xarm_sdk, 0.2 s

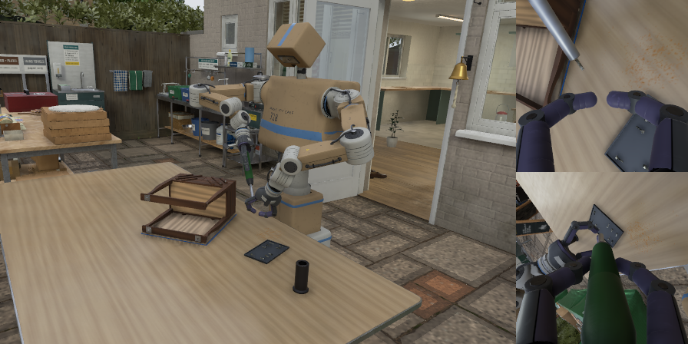R 299 43 239, 25 65 -72, -58 -50 -65, 23, tips 0 -18 145, 0 21 146. L 342 170 108, -1 -61 -79, -78 50 -38, 9, tips 0 13 129, 0 -13 130. Base. Camera 1124 1257 654, -56 -78 -28, -82 57 4
right.set_servo_cartesian([298.7, 43.2, 238.6, -137.8, 14.7, -36.2])
right.set_gripper_position(152)
right.move_thumb(0.0, -18.5, 145.0)
right.move_index(0.0, 20.7, 146.4)
left.set_servo_cartesian([342.0, 169.8, 108.4, -154.6, -28.6, -135.7])
left.set_gripper_position(64)
left.move_thumb(0.0, 13.1, 129.4)
left.move_index(0.0, -12.9, 130.3)
base.move(0.0, 0.0, 0.0)

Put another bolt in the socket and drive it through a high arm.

right.set_servo_cartesian([300.0, 31.7, 255.2, -140.8, 14.0, -37.2])
right.set_gripper_position(51)
right.move_thumb(0.0, 8.1, 132.0)
right.move_index(0.0, -20.4, 122.4)
left.set_servo_cartesian([342.7, 177.3, 99.5, -153.2, -18.5, -149.1])
left.set_gripper_position(66)
left.move_thumb(0.0, 13.2, 129.5)
left.move_index(0.0, -13.5, 130.3)
base.move(0.0, -0.2, 0.0)
